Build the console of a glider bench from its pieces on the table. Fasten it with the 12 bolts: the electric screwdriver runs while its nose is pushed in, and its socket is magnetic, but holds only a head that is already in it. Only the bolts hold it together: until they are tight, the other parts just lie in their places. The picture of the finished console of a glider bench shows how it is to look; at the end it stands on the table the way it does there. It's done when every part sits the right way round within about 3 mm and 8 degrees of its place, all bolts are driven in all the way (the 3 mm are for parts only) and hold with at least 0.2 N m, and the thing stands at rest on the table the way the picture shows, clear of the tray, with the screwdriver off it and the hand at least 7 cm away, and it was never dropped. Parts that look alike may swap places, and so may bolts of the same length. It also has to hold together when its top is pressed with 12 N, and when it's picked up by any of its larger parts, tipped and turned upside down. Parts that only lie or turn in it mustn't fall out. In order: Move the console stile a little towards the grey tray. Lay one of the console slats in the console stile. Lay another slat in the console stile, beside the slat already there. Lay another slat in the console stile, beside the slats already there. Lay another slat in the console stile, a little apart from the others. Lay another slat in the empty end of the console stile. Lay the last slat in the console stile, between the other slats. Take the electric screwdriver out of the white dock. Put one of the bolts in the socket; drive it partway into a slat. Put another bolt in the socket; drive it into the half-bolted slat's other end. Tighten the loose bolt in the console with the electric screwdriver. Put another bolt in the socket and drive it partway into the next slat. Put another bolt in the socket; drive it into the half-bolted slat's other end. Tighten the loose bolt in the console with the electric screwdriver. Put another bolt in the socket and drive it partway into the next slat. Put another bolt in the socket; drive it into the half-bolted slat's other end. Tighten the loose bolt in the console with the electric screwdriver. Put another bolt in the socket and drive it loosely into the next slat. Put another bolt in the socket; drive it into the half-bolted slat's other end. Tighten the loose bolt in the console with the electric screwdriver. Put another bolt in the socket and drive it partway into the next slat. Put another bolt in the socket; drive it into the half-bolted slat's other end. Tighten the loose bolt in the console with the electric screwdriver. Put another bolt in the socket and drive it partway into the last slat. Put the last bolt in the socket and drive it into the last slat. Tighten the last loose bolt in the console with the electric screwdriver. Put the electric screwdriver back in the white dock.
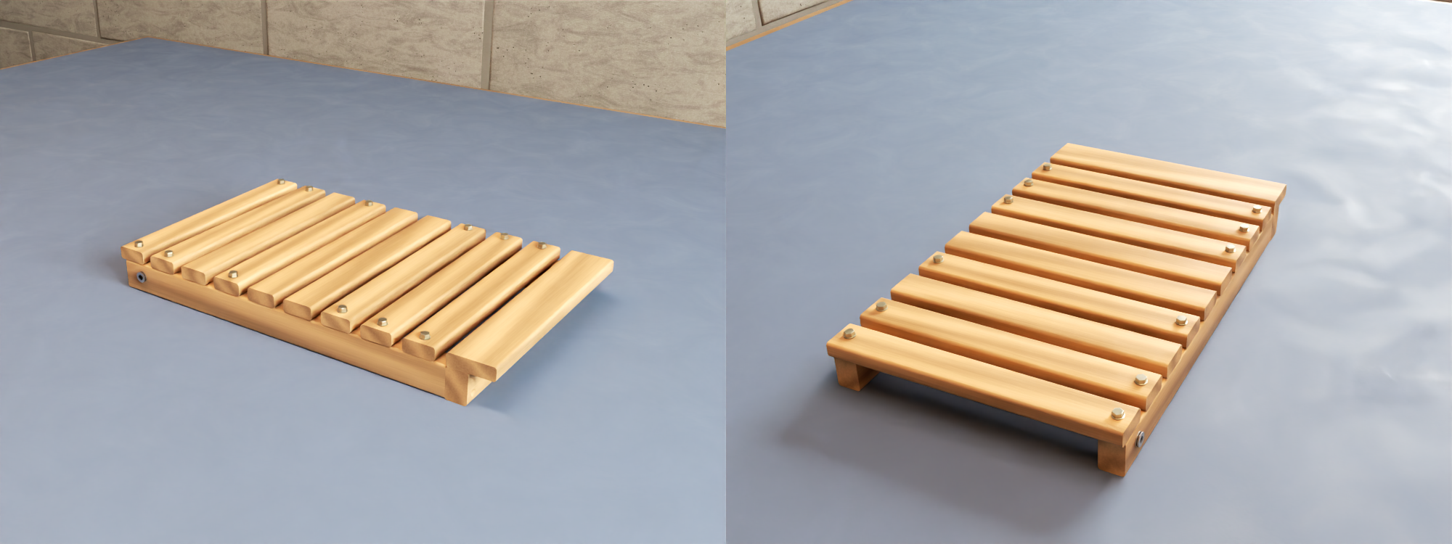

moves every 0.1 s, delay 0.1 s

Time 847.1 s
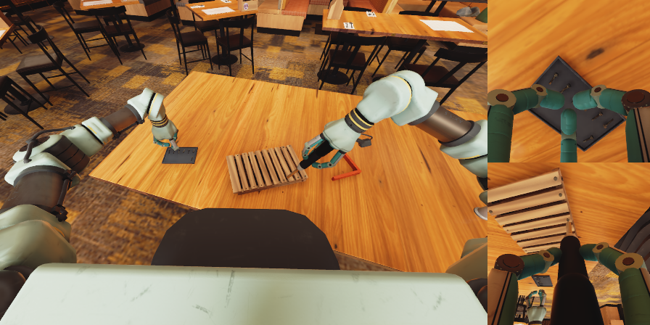C554 R550603332467594501451484414022t500483646i520511647m484508647e624565291 L415641377491599510530493595012t500514632i512493633m488493633e388577308

R466480505498500476500t502517491
R464485505497500476500t502517491
R471490503498500481500t502517491
Rt502517491
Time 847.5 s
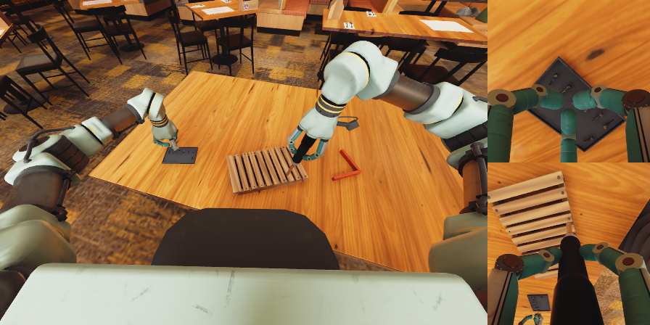C555 R539598333495600498449496414022t500483646i520511647m484508647e607554309 L416641376491599510530493595012t500514632i512493633m488493633e389577308

R494496499t502517491
Rt502517491
Rt502518491
Rt502518491
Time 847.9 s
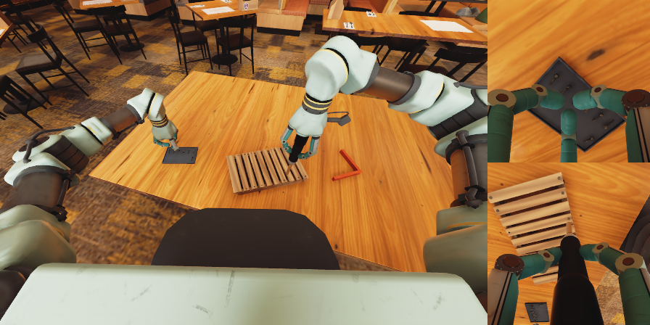C555 R538598334497600498448497414022t500483646i520511647m484508647e604552311 L415641376491599510530493595012t500514632i512493633m488493633e389577308

Rt502517491
Rt502517491
Rt502517491
Rt502517491
Rt502517491
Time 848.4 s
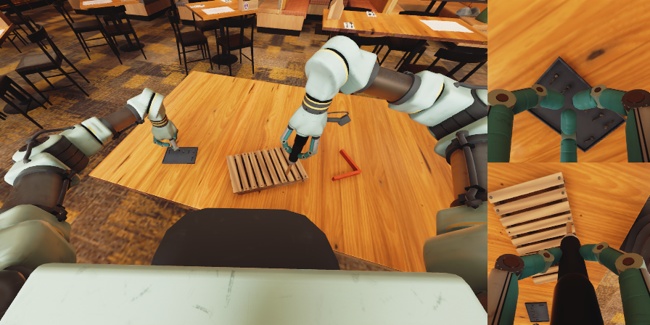C555 R538598334497600498449497414022t500483646i520511647m484508647e604552311 L416641376491599510530493595012t500514632i512493633m488493633e389577308

Rt502517491
R500498499t502518491
Rt502518491
Rt502517491
Rt502517491
Rt502517491m524490486
Rt502518491
Rt502518491
Rt502518491
Rt502517491
Rt502517491
Rt502517491
Rt502518491
Rt502518491
Rt502518491
Rt502517491
Rt502517491
Rt502518491
Rt502518491
Rt502518491
Rt502517491
Rt502517491
Rt502518491
Rt502518491
Rt502518491
Rt502518491
Rt502518491
Rt502518491
Rt502518491
Rt502518491
Rt502518491
Rt502518490
Rt502518490
Rt502518490
Rt502517491
Rt502517491
Rt502517491m524491486
Rt502518490
Rt502518490
Rt502517491
Rt502517491
Rt502517491
Rt502517490
Rt502518490
Rt502517491
Rt502517491
Rt502517491
Rt502517491
Rt502517491
Rt502517491
Rt502517491
Rt502517491
Rt502517491
Rt502517491
Rt502517491
Rt502517491
Rt502517491
Rt502517491
Rt502517491
Rt502517491
Rt502517491
Rt502517491
Rt502517491
Rt502517491
Rt502517491
Rt502517491
Rt502517491
Rt502518490
Rt502518490
Rt502517491
Rt502517491
Rt502517490
Rt502517490
Rt502517490
Rt502518491
Rt502518491
Rt502518491
Rt502518490
Rt502518490
Rt502518490
Rt502518490
Rt502518490
Rt502518490
Rt502518490
Rt502518490
Rt502518490
Rt502518490
Rt502518490 L500502499500499500500
Rt502518490 L499511499500498500500
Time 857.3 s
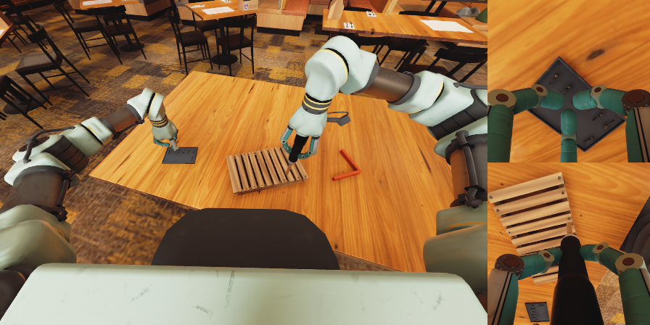C555 R538598334497600498449497414022t500483646i520511647m484508647e604552311 L416641377491599510529493595012t500514632i512493633m488493633e389577308

Rt502518490 L498519499500497500500
Rt502518490 L499522499
Rt502518490 L500520499
Rt502518490 L500514499
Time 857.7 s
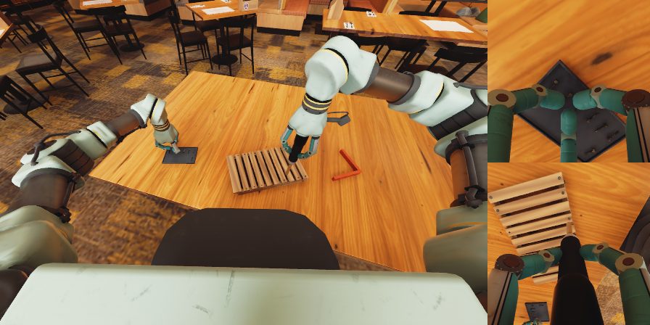C555 R538598334497600498449497414022t500483646i520511647m484508647e604552311 L415648377491599510527493596012t500514632i512493633m488493633e390581307

Rt502518490 L500510498
Rt502518490 L500507498
Rt502517490 L500506498
Rt502517490
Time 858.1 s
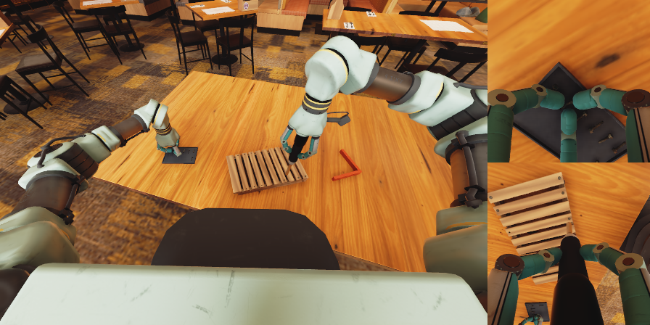C554 R538598334497600498449497414022t500483646i520511647m484508647e604552311 L415652377491599510527493596012t500514632i512493633m489493631e391583307

Rt502517491
Rt502517491
Rt502517491 Lt500497500i498501500m500500502
Rt502517491 Lt500495500i496502500m503502502
Rt502517491 Lt500495500i496502500
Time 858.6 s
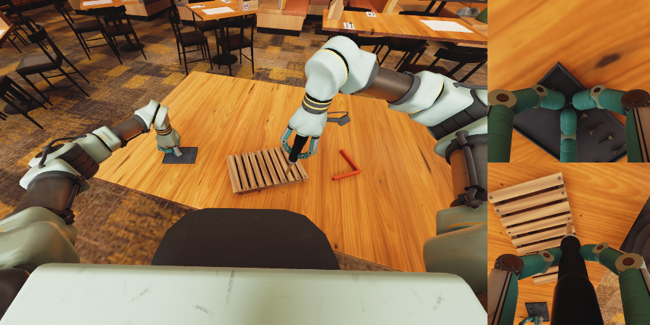C554 R538598334497600498449497414022t500483646i520511647m484508647e604552311 L415652377491599510527493596008t500511633i511494633m490494631e391583307

Rt502517491 Lt500495500i496502500m503502501
Rt502517491 Lt500495500i496502500m503502501
Rt502517491 Lt500500499i498501499m501500500
Rt502517491 Lt500499497i496502496m503502497
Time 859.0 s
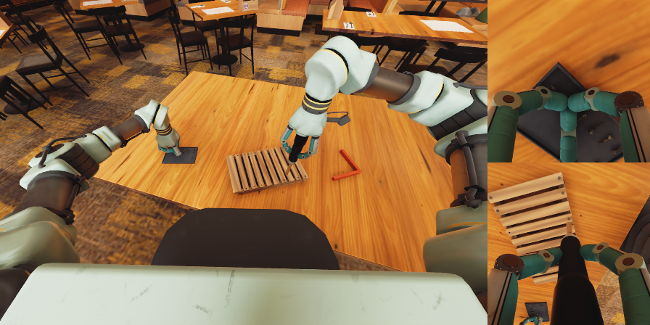C554 R538598334497600498449497414022t500483646i520511647m484508647e604552312 L415652377491599510527493596001t500508633i508495633m493496632e391583307

Rt502517491 Lt500498497i496503496
Rt502517491 Li496502497
Rt502517491 L499493499t500498499i497501498
Rt502517491 L499484499e499496502
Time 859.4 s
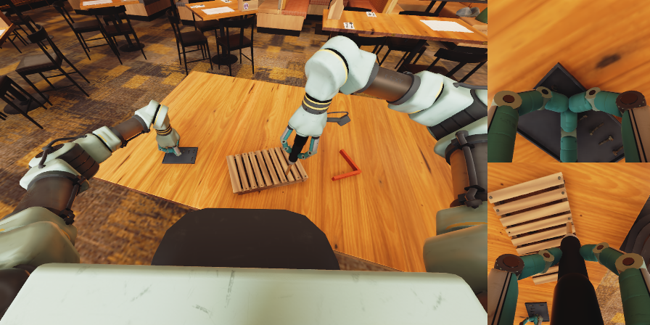C555 R538598334497600498449497414022t500483646i520511647m484508647e604552311 L415652376491599510527493596001t500508632i508496631m492496631e391583307

Rt502517491 L499477499
Rt502517491 L500475499t500497499i496502498m504502498
Rt502517491 L500481499t500496498i496502497m505503496
Rt502517491 Li495503497m506503496
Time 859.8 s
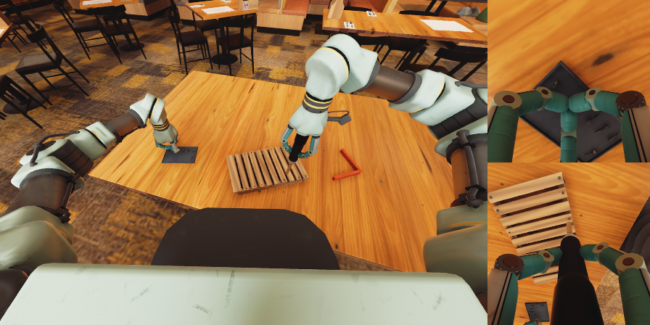C555 R538597334497600498449497414022t500483646i520511647m484508647e604552311 L415644377491599510527493596001t500508632i508496632m493496631e389579307

Rt502517491 L500495499
Rt502517491
Rt502517491 Lm506503495
Rt502517491
Rt502517491
Rt502517491
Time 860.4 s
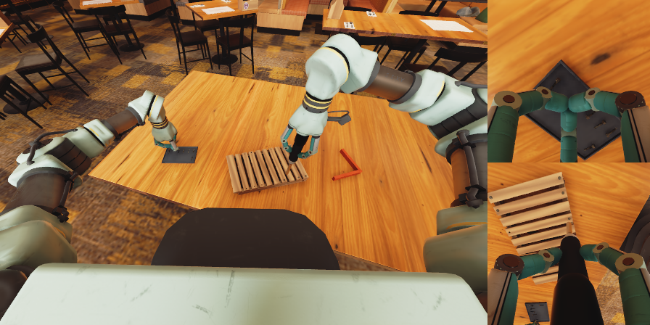C555 R538597334497600498449497414022t500483646i520511647m484508647e604552311 L415644377490599510527493596001t500508632i508496632m493496631e389579307

Rt502517491
Rt502517491
Rt502517491
Rt502517491
Rt502517491i471483480
Rt502517491
Rt502517491 Lm507504495
Rt502517491
Rt502517491
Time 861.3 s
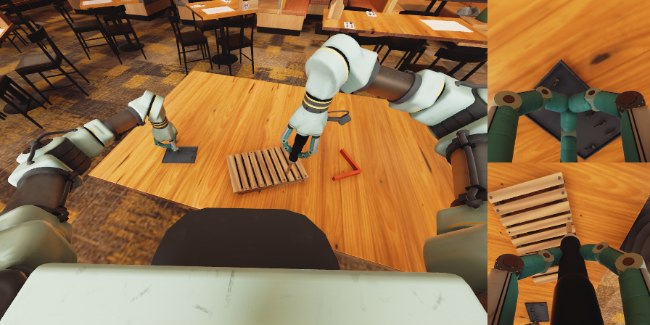C555 R538597334497600498449497414022t500483646i520511647m484508647e604552311 L415644377490599510527493596001t500508632i508496632m493496632e389579307

Rt502517491 L503498496
Rt502517491 L512498486499501500500m507503494
Rt502517491 L522498474498502499500
Rt502517491 L533501462497503497500
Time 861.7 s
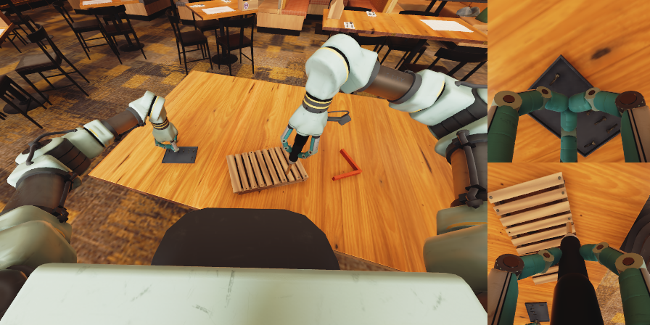C555 R538597334497600498449497414022t500483646i520511647m484508647e604552311 L419644372491599509528494596001t500508632i508496632m493496632e388579306

Rt502517491 L540503454496504496500
Rt502517491 L545504451495504496500
Rt502517491 L546503451495504496500
Rt502517491i471484480 L546503451495504496500m507504494
